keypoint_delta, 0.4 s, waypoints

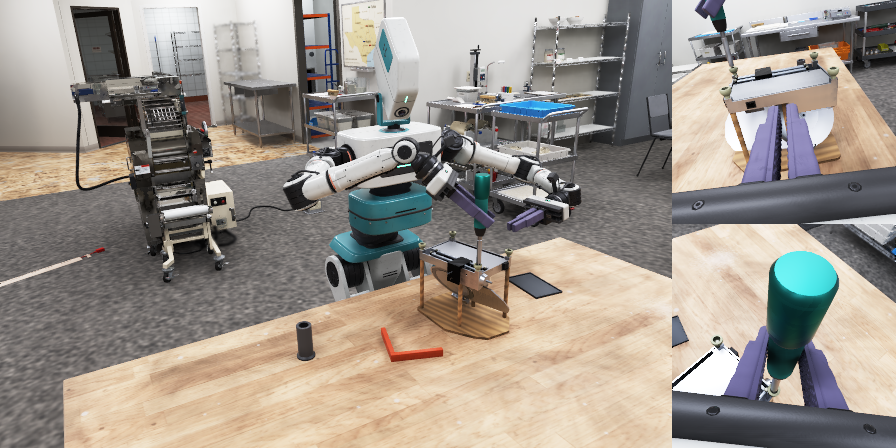R 347 437 1195, 73 63 -25, -31 -1 -95, 31. L 493 552 1436, -84 16 -52, -53 0 85, 7. Base. Camera 768, -2 34 94, 100 5 0

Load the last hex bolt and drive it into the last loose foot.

R500498499490501473509502531 L500500500498500503503500496 B500500500
